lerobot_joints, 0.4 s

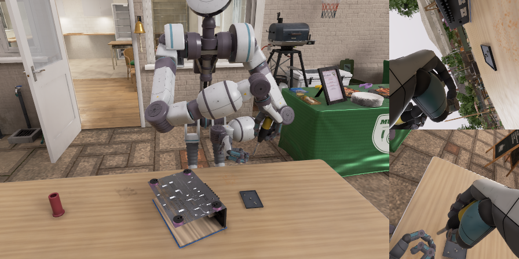R joints 65 12 -63 105 65 -93 2, 487 175 274, -16 -27 -95, 15 94 -29, 25, tips 20 34 153, 34 78 154, 8 80 154. L joints 22 33 -74 118 -67 -94 14, 458 134 129, 57 81 -16, -82 54 -16, 0, tips 24 -51 132, 28 -66 134, 9 -54 83. Torso joints 560. Base. Camera 1485 -258 782, -90 11 -42, 13 99 -1
{"right_j1.pos": 64.6, "right_j2.pos": 11.8, "right_j3.pos": -63.5, "right_j4.pos": 105.0, "right_j5.pos": 65.2, "right_j6.pos": -93.1, "right_j7.pos": 2.3, "right_grip.pos": 21, "right_thumb_x.pos": 20.3, "right_thumb_y.pos": 33.7, "right_thumb_z.pos": 152.6, "right_index_x.pos": 33.6, "right_index_y.pos": 77.7, "right_index_z.pos": 154.2, "right_middle_x.pos": 8.1, "right_middle_y.pos": 79.9, "right_middle_z.pos": 153.6, "left_j1.pos": 21.7, "left_j2.pos": 33.3, "left_j3.pos": -74.0, "left_j4.pos": 118.4, "left_j5.pos": -67.0, "left_j6.pos": -94.3, "left_j7.pos": 13.7, "left_grip.pos": 0, "left_thumb_x.pos": 24.0, "left_thumb_y.pos": -50.6, "left_thumb_z.pos": 132.4, "left_index_x.pos": 27.7, "left_index_y.pos": -66.5, "left_index_z.pos": 134.4, "left_middle_x.pos": 9.0, "left_middle_y.pos": -54.3, "left_middle_z.pos": 83.5, "t1.pos": 559.7, "forward.pos": 0.0, "left.pos": 0.0, "turn_left.pos": 0.0}

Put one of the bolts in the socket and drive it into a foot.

{"right_j1.pos": 63.9, "right_j2.pos": 12.0, "right_j3.pos": -63.7, "right_j4.pos": 104.9, "right_j5.pos": 64.7, "right_j6.pos": -92.3, "right_j7.pos": 1.7, "right_grip.pos": 9, "right_thumb_x.pos": 23.8, "right_thumb_y.pos": 65.6, "right_thumb_z.pos": 141.7, "right_index_x.pos": 31.3, "right_index_y.pos": 62.0, "right_index_z.pos": 149.0, "right_middle_x.pos": 7.6, "right_middle_y.pos": 64.6, "right_middle_z.pos": 147.4, "left_j1.pos": 21.7, "left_j2.pos": 33.3, "left_j3.pos": -74.0, "left_j4.pos": 118.4, "left_j5.pos": -67.0, "left_j6.pos": -94.3, "left_j7.pos": 13.7, "left_grip.pos": 0, "left_thumb_x.pos": 24.3, "left_thumb_y.pos": -52.6, "left_thumb_z.pos": 131.4, "left_index_x.pos": 28.1, "left_index_y.pos": -64.5, "left_index_z.pos": 133.3, "left_middle_x.pos": 9.0, "left_middle_y.pos": -54.3, "left_middle_z.pos": 82.8, "t1.pos": 559.8, "forward.pos": 0.0, "left.pos": 0.1, "turn_left.pos": 0.0}
